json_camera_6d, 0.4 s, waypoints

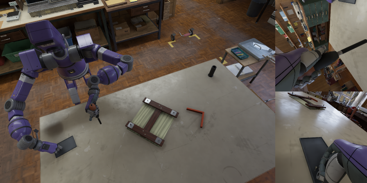R -563 402 1141, 9 45 89, 97 16 -18, 0, tips 18 41 105, 19 53 106, 7 44 63, -10 42 57. L -213 150 919, 68 71 -17, 72 -61 32, 0, tips 65 -96 79, 21 -30 71, 5 -26 64, -11 -25 57. Base. Camera 1119, -5 -61 -79
{"right": {"position": [-0.563, 0.402, 1.141], "rotation": [0.220, -0.878, 0.425, 0.971, 0.155, -0.181], "gripper": 0.000, "thumb": [0.018, 0.041, 0.105], "index": [0.019, 0.053, 0.106], "middle": [0.007, 0.044, 0.063], "ring": [-0.010, 0.042, 0.057]}, "left": {"position": [-0.213, 0.150, 0.919], "rotation": [-0.121, 0.341, 0.932, 0.723, -0.613, 0.318], "gripper": 0.000, "thumb": [0.065, -0.096, 0.079], "index": [0.021, -0.030, 0.071], "middle": [0.005, -0.026, 0.064], "ring": [-0.011, -0.025, 0.057]}, "base": [0.000, 0.000, 0.000]}

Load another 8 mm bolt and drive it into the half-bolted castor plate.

{"right": {"position": [-0.563, 0.410, 1.135], "rotation": [0.220, -0.877, 0.426, 0.971, 0.156, -0.181], "gripper": 0.000, "thumb": [0.018, 0.046, 0.102], "index": [0.020, 0.048, 0.104], "middle": [0.007, 0.045, 0.063], "ring": [-0.010, 0.042, 0.056]}, "left": {"position": [-0.213, 0.150, 0.919], "rotation": [-0.124, 0.338, 0.933, 0.723, -0.613, 0.318], "gripper": 0.000, "thumb": [0.064, -0.096, 0.080], "index": [0.021, -0.030, 0.069], "middle": [0.005, -0.030, 0.061], "ring": [-0.011, -0.028, 0.054]}, "base": [0.000, 0.000, 0.000]}
